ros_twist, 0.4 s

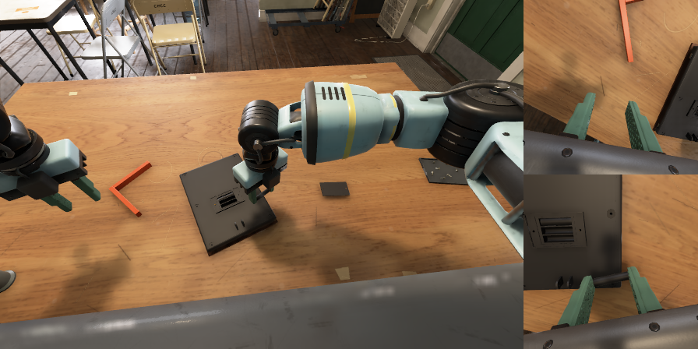R 463 -37 90, -1 -1 -100, 54 -84 0, 44. L 428 320 184, 0 0 -100, 36 -93 0, 40. Base. Head -6 54. Camera 179 -8 560, 58 -6 -81, -10 -99 0

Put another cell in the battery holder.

right_twist: {linear: {x: 0.027, y: 0.176, z: -0.027}, angular: {x: 0.00, y: -0.01, z: -0.39}}
right_gripper: {position: 0.034}
left_twist: {linear: {x: 0.000, y: 0.000, z: 0.000}, angular: {x: 0.00, y: 0.00, z: 0.00}}
left_gripper: {position: 0.040}
cmd_vel: {linear: {x: 0.000, y: 0.000}, angular: {z: 0.000}}
head: {pan: 0.00, tilt: 0.00}
